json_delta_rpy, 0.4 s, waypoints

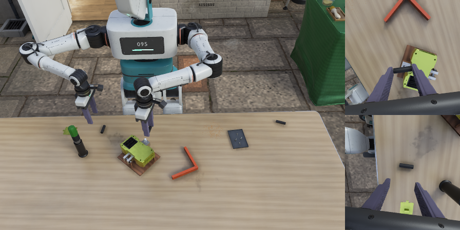R 313 -277 97, 0 0 -100, 99 -15 0, 64. L 464 26 171, 0 1 -100, 96 -27 0, 49. Base. Camera 1278 155 1173, -67 -2 -75, 1 100 -3

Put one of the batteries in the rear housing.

{"right": {"position": {"x": 0.3, "y": -0.2, "z": 0.3}, "rotation": {"roll": 0.0, "pitch": 0.1, "yaw": 0.0}}, "left": {"position": {"x": 17.8, "y": -74.2, "z": -40.6}, "rotation": {"roll": -0.2, "pitch": 0.0, "yaw": -23.5}, "grip": 0.34}, "base": {"forward": 0.2, "left": 0.2, "turn_left": 0.0}}
